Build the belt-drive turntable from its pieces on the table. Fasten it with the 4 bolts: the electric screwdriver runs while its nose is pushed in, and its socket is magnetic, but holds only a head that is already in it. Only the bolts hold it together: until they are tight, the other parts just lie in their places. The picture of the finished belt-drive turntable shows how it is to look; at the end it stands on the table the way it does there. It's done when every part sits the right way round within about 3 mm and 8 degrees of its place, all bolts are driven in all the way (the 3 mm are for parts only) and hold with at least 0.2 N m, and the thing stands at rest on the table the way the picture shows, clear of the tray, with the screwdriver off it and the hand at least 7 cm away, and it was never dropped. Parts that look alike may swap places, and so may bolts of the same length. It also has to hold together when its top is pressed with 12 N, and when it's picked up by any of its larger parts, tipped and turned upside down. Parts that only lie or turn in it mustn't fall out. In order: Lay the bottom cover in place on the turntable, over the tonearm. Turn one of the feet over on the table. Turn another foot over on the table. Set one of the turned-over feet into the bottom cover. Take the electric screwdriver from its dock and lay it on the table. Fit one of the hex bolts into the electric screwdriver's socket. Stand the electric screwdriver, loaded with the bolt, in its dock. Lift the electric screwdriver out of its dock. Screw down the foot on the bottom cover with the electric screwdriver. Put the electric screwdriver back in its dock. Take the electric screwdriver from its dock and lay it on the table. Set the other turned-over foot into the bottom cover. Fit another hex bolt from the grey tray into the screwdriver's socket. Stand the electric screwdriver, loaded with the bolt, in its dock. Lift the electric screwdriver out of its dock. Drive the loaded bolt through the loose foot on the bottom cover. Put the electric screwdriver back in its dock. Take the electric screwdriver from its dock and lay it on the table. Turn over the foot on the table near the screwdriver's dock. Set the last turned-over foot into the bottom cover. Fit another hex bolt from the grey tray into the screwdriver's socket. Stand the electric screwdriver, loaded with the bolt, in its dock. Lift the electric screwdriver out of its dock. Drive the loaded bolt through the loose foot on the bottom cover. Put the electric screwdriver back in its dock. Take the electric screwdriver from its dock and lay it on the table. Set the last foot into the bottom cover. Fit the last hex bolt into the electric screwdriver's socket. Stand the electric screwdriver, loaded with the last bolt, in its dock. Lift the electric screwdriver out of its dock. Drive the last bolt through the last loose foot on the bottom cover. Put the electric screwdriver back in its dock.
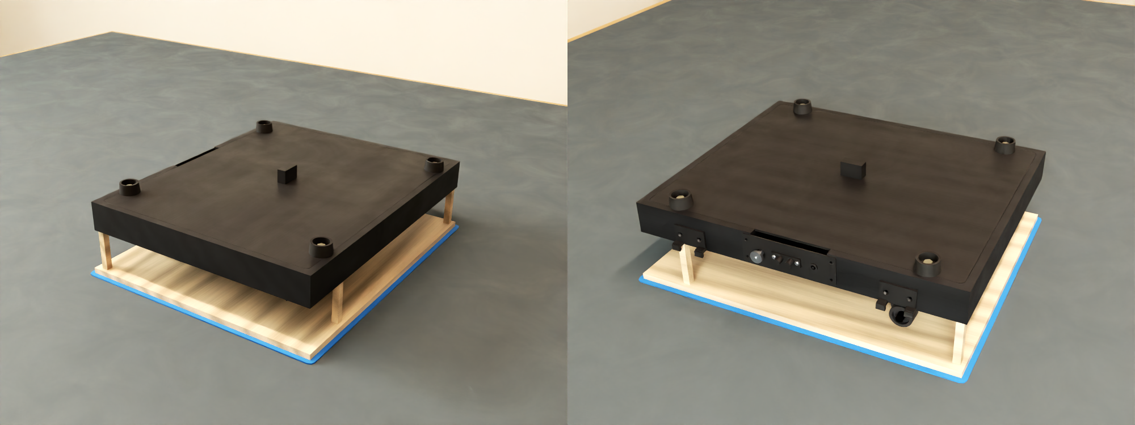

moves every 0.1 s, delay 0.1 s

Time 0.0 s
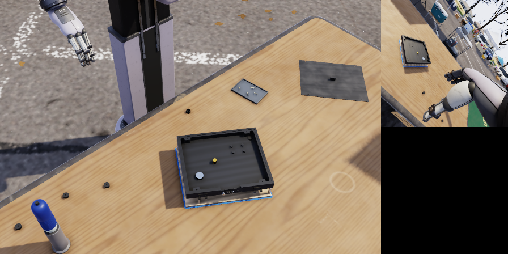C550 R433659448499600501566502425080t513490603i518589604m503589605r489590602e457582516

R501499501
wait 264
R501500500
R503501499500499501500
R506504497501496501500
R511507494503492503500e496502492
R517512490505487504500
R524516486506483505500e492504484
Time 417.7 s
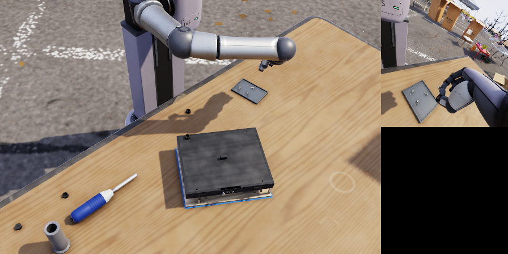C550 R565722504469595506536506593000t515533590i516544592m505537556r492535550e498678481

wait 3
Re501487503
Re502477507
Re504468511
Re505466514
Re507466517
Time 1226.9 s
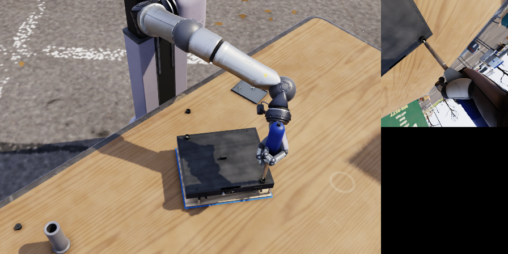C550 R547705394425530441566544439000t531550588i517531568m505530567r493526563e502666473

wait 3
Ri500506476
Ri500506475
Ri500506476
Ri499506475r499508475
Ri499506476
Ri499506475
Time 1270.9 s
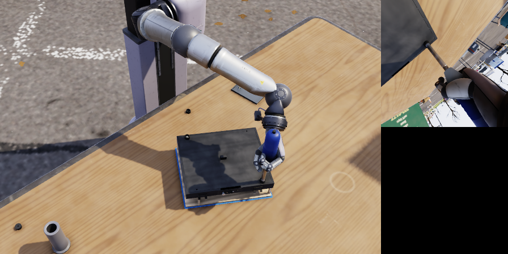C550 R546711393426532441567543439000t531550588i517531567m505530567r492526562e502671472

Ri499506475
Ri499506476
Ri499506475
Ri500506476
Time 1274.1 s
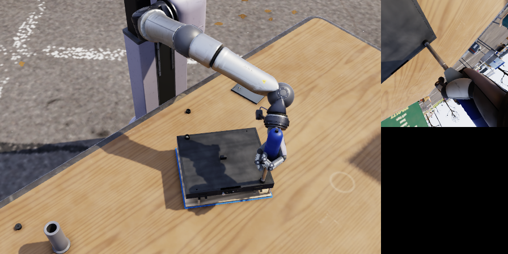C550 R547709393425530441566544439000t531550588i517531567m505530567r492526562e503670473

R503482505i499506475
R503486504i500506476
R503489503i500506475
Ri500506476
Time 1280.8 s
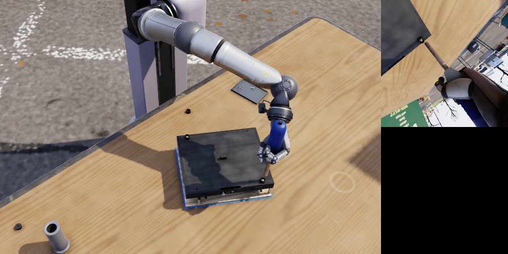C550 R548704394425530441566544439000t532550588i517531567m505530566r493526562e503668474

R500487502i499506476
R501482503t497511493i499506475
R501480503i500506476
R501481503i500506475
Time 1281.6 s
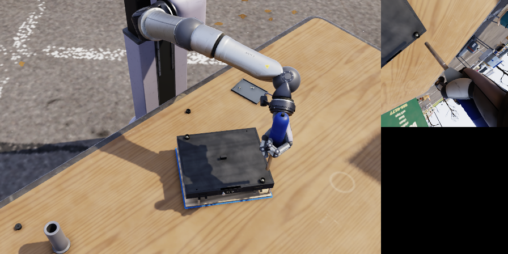C550 R548697394425530441566544439000t532551587i517531567m505530566r492526562e504667476

R500497502i500506476
Ri500506475
Ri500506476
Ri499506475
Ri499506476
Ri499506475
Ri499506476
Ri499506475 B498496500
Ri500506476 B495488500
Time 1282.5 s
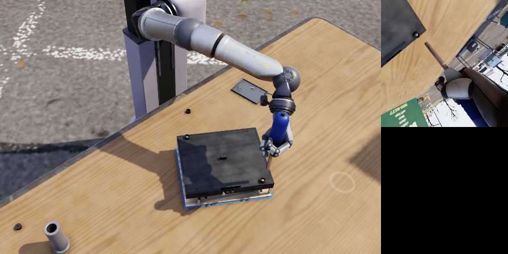C550 R548697394425530441566544439000t532551587i516531567m505530566r492526562e503666476

Ri500506475 B492478500
Ri500506476 B488469500
Ri499506475 B484460500
Rt496511494i499506476 B481453500
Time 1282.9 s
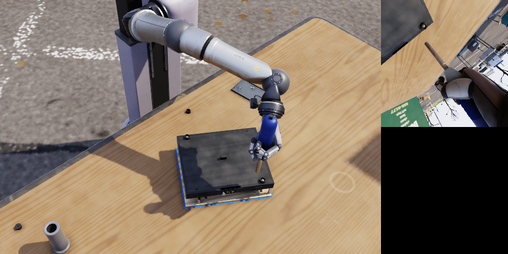C550 R537697390425530441566544439000t532551587i517531567m505530566r492526562e492666471

Ri499506475 B479446500
Ri500506476 B477441500
Ri500506475 B475436501
Rt497511494i500506476 B474434501
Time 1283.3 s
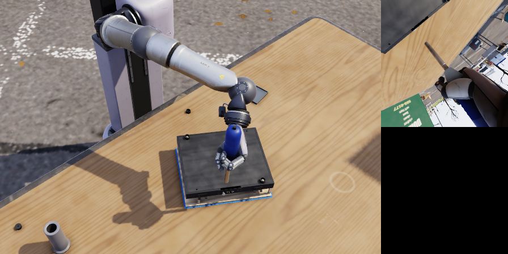C550 R513697381425530441566544439000t531551588i517531567m505530566r492526562e468666463

Ri499506475 B473432500
Ri499506476 B473432500
Ri499506475 B474434500
Ri500506476 B475437500
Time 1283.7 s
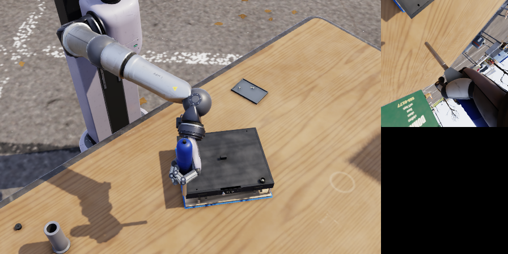C550 R484697371425530441566544439000t531550588i517531567m505530566r492526562e440666453

Ri500506475 B477442500
Ri500506476 B479447500
Ri499506475 B482454500
Ri499506476 B485462500
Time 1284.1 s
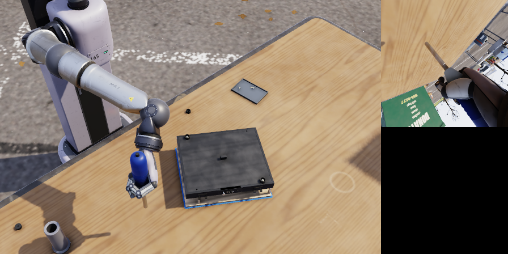C550 R462697363425530441566544439000t531550588i517531567m505530566r492526562e418667445

Ri499506475 B488471501
Ri500506476r499508476 B492480500
Ri500506475 B496489500
Ri500506476r500508475
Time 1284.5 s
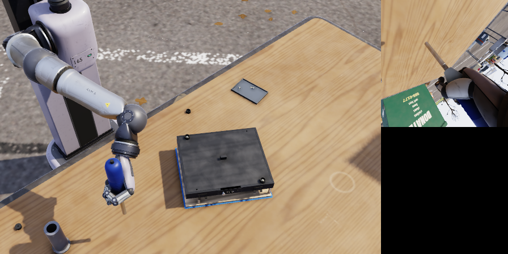C550 R453697360425530440566544439000t531550588i517531567m505530567r492526562e408667441

Ri500506475
Ri500506476r500508476
Ri499506475
Ri499506476
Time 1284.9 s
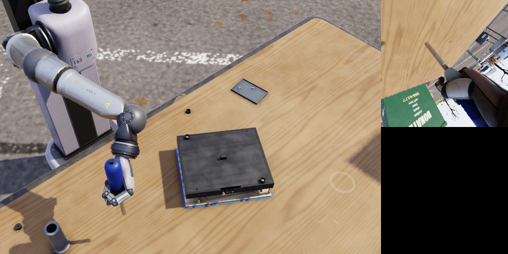C550 R453697360425530440566544439000t531550588i517531567m505530566r492526562e408666441

Rt498511494i499506475
Ri500506476
Ri500506475
Ri500506476
Ri499506475
Ri499506476
Ri499506475r501508476
Ri500506476r501508475
Ri500506475r501508476
Ri500506476
Ri499506475
Ri499506476
R499498502i499506475
R494498501i500506476r500508475
R486498500t496512493i500506475
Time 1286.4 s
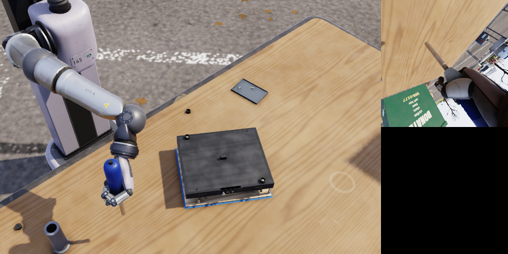C550 R453697360425530440566544439000t532550588i517531567m505530566r493526562e408666441

R474497497i500506476
R463497495i499506475
R451496493i499506476
R442496492i499506475
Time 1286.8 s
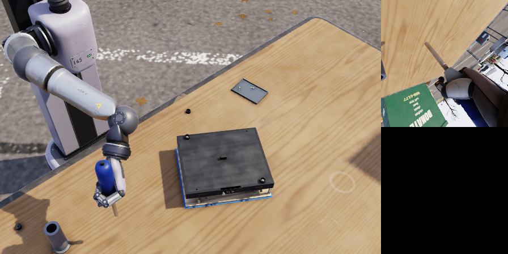C550 R445696358425530440566544439000t532550588i517531567m505530566r492526562e399661439

R438496492i500506476e444484493
R437497492i500506475
R442498493i500506476
R448498494i499506475
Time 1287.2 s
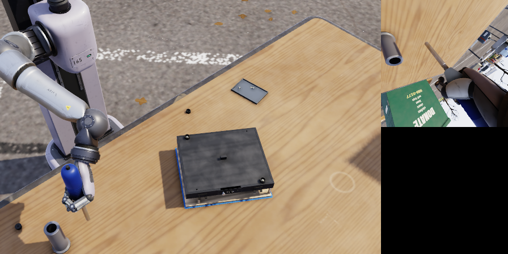C550 R427696355426530440566544439000t532550588i517531567m505530566r492526562e382656437

R455499496i499506476
R461499497i499506475
R469500498i500506476e473501499
R476499498i500506475
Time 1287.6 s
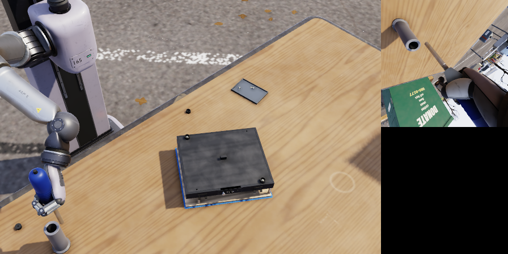C550 R413696353426530440566544439000t532550588i517531567m505530566r492526562e371655438

Ri500506476
R492498500501501500500i500506475
Rt497511493i500506476
R499498502i499506475
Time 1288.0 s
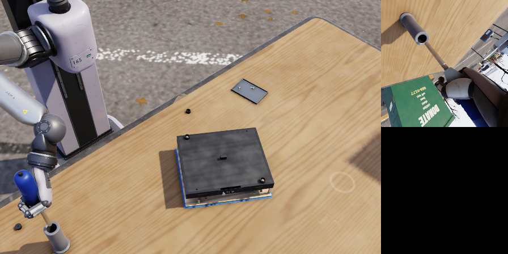C550 R408696352425530441566544439000t532550588i517531567m505530566r492526562e368656437

Ri499506476
Ri499506475
Ri500506476
Ri500506475
Ri500506476
Ri499506475
Ri499506476
Ri499506475
Ri500506476
Ri500506475
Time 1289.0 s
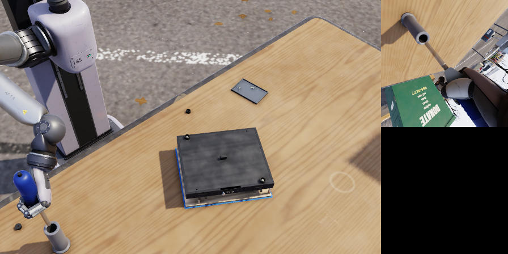C550 R408696352425530441566545439000t532551587i517531567m505530566r492526562e368656437

Ri500506476
Ri499506475
Ri499506476
Ri499506475
Ri500506476
Ri500506475
Ri500506476
Ri500506475
Ri500506476
Ri499506475
Ri499506476
Ri499506475
Ri500506476
Ri500506475
Ri500506476
Ri499506475
Ri499506476
Ri499506475
Ri500506476
Ri500506475
R501502502i500506476
R502508503i500506475
R502519504499499500500i500506476
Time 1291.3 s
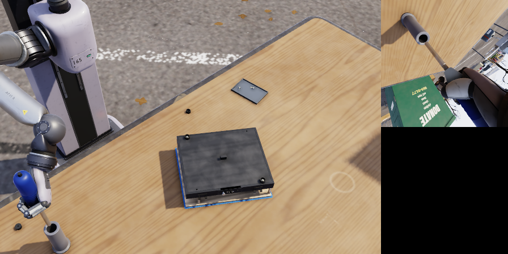C550 R408697352425530441566545439000t532551587i517531567m505530566r492526562e369656437

R501529504i499506475
R500537503i499506476e501512492
R500543502i499506475
R500544501i500506476
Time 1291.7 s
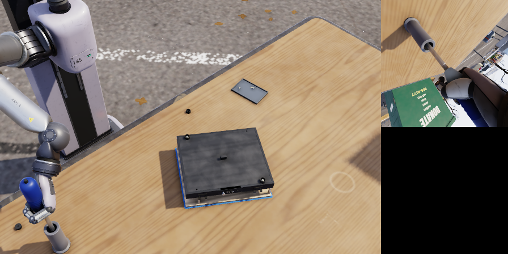C550 R408707353425529440566544439000t532551587i517531567m505530566r492526562e369659436

R500541501i500506475
R501534502i500506476
R500526502i499506475
R500518502i499506476r499508476
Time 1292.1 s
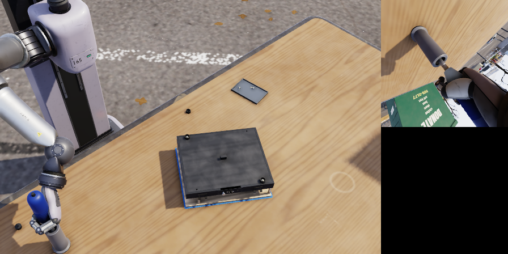C550 R408719353425529440566544439000t532551587i517531567m505530566r492526562e372662433

R500509502501500499500i499506475
Ri500506476
Ri500506475
Ri500506476r500508476
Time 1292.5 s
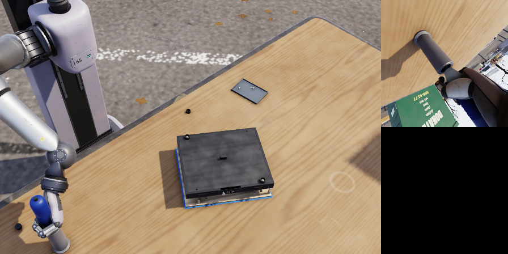C550 R408722353425530440566544439000t532551587i517531567m505530566r492526562e372663433

Ri500506475
Ri500506476
Ri500506475
Ri500506476r501509476
Ri499506475
Ri499506476
Ri499506475
Ri500506476
Ri500506475
Ri500506476
Ri499506475
Ri499506476
Ri499506475
Ri500506476
Ri500506475
Ri500506476
Ri500506475r500508476
Ri500506476
Ri499506475
Ri499506476
Ri499506475
Ri500506476
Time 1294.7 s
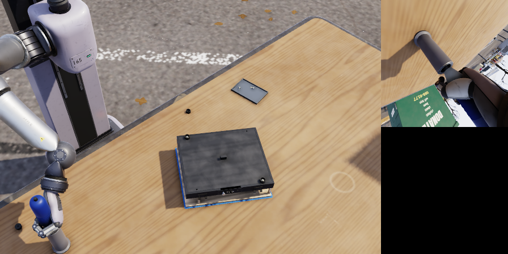C550 R408722353425530440566544439000t532551587i517531567m505530566r492526562e372663433

Ri500506475
Ri500506476
Ri499506475
Ri500506476
Ri499506475
Ri500506476
Ri500506475
Ri500506476
Ri499506475
Ri499506476
Ri499506475
Ri500506476
Ri500506475
R500498501i500506476
R500499500i500506475
Ri500506476
R500500500i499506475
R500501501i499506476
R500501501i499506475e499504497
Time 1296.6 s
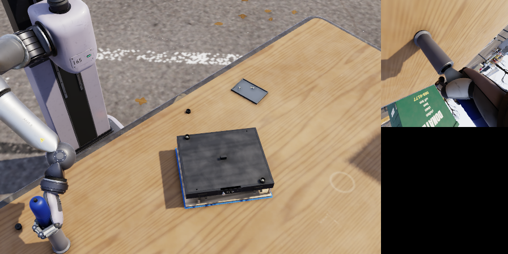C550 R408723352425530440566544439000t532551587i517531567m505530566r492526562e372664433

R501502501i500506476
Ri500506475
R501502501i500506476
R500501502i499506475
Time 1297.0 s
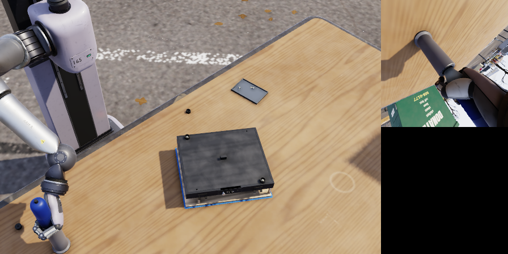C550 R408724352425530441566544439000t532551587i517531567m505530566r492526562e372665432

R500502502i499506476
Ri499506475
R500502502i500506476
Ri500506475
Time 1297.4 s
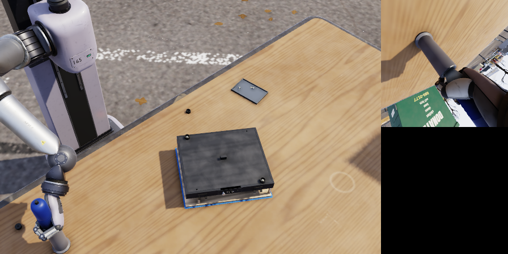C550 R408725352425530441566544439000t532551587i517531567m505530566r492526562e372665432

R500498502500500500500i500506476
Ri500506475
Ri500506476
Ri499506475
Rt498510494i499506476
Ri499506475
Ri500506476
Ri500506475
Ri500506476
Ri499506475
Ri499506476
Ri499506475
Ri499506476
Ri499506475
Rt496511495i500506476
Ri500506475
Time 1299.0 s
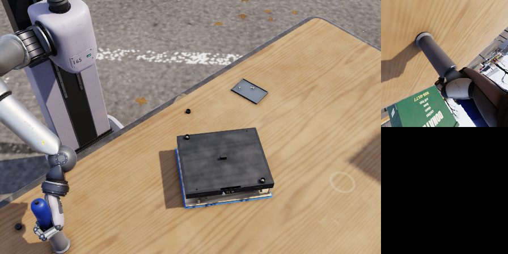C550 R408725352425530440566544439000t532550588i517531567m505530566r492526562e373665432

Ri500506476
Ri499506475
Ri499506476
Ri499506475
Ri500506476
Ri500506475
Ri500506476
Rt497512493i499506475
Ri499506476
Ri499506475
Ri500506476
Ri500506475
Ri500506476
Rt496512493i499506475
Ri499506476
Ri499506475
Ri499506476
Ri499506475
Ri500506476
Ri500506475
Ri500506476
Ri499506475
Rt497512492i499506476
Ri499506475
Ri500506476
Ri500506475
Rt497511494i500506476
Ri499506475
Ri499506476
Ri499506475
Rt497511494i500506476
Ri500506475
Ri500506476
Ri499506475
Ri499506476
Ri499506475
Ri500506476
Ri500506475
Ri500506476
Ri499506475
Ri499506476
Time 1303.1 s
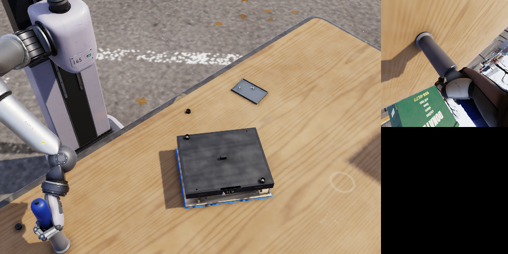C550 R408725352425530440566544439000t532550588i517531567m505530566r492526562e373665432

Ri499506475
Ri500506476
Ri500506475r499508476
Ri500506476
Ri500506475
Ri500506476
Ri499506475r500508476
Ri499506476
Ri499506475
Ri500506476
Ri500506475r501509476
Ri500506476
Ri499506475
Ri499506476
Ri499506475
Ri500506476
Ri500506475
Ri500506476
Ri499506475
Ri499506476
Ri499506475
Ri500506476
Ri500506475
Ri500506476
Rt498502499i500503489m500502490r499504490
Rt499498503i500500498m500502493
Rt497485512i500503519m500503506r499502499
Rt493466517i502528536m500522530r499509520
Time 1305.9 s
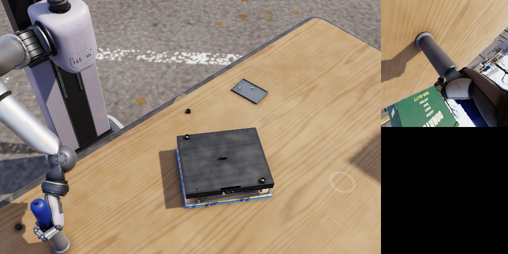C550 R408725352425530440566544439000t532546591i517532570m504532569r492528564e373665432

Rt484452512i503549533m499547536r498537538
Rt484459504i502546516m499553527r498557534
R500499501t491476498i499531500r499547517
Rt493484496m500518500
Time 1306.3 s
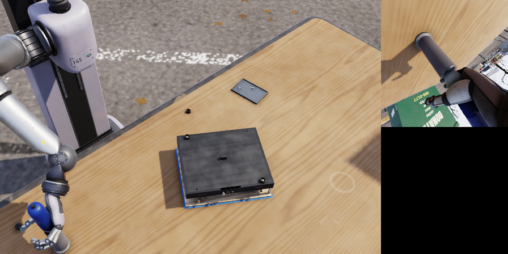C550 R409725352425530440566544439068t517498606i520579607m504579606r490571604e373665432

Rt495491497i498506498r500512498
Ri499503499
hold
Rt499500500
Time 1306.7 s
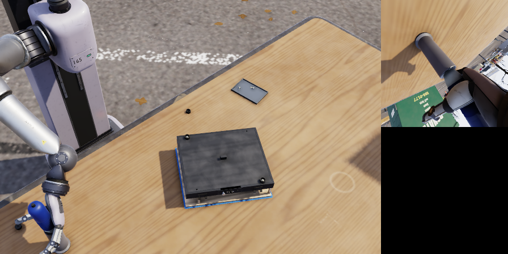C550 R409725352425530440566544439080t512487602i518589604m504590606r490589603e373665432

hold
Rt500502500
Rt500502501
Rt501502501
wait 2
Rt501501500
hold
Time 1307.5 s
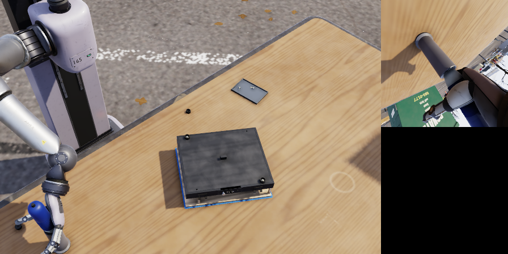C550 R409725352425530440566544439080t513490603i518589604m504590606r490590602e373665432

hold
hold
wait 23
Rt500505501i500496501m500497499r500498500
R501498502498500499500t500510501i500492501m500489499r500489500
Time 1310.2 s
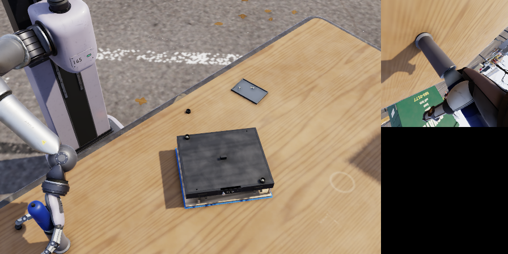C550 R409725352425530440566544439080t513491603i518588604m504589605r490589602e373665432

R502497504496501499500t500510501i500492501m500488500r500489500
R505495506492502498500t499508500i500494500m500494500r500491499
R508493508489503496500t499504500i500495500m500496500
R511491511486503495500t500508501r500499500
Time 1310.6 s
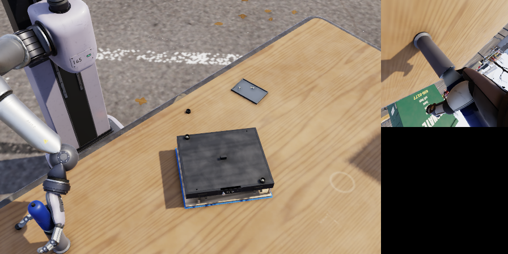C550 R410724353425527440566539436064t512502604i518579605m504578605r490577602e373664432

R513490512483504494500t500500501
R513489513481505493500t500499500
R514489513481505493500
R513490512482505494500
